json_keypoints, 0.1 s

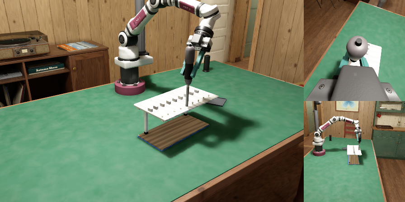R 556 -82 268, 22 -61 -76, -94 -34 0, 29. Camera 1231 -710 570, -75 52 -41, 57 82 0
{"arm": {"points": [529.2, -8.8, 358.8, 579.3, -73.5, 267.6, 532.9, -90.3, 267.5]}}

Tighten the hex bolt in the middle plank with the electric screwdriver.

{"arm": {"points": [529.4, -8.6, 363.7, 565.5, -78.5, 272.6, 546.7, -85.3, 272.5]}}
